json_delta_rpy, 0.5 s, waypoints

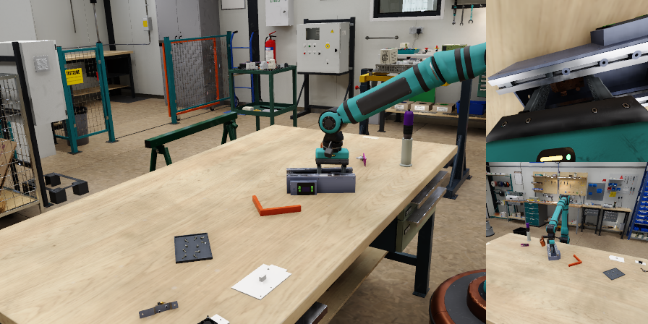R 660 -33 781, 3 2 -100, 93 37 3, 70. Base. Camera 205 1479 1361, 45 -84 -30, -89 -46 -5

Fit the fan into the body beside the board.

{"arm": {"position": {"x": 0.3, "y": 0.3, "z": 17.9}, "rotation": {"roll": -0.1, "pitch": 0.1, "yaw": 0.1}, "grip": 0.66}}
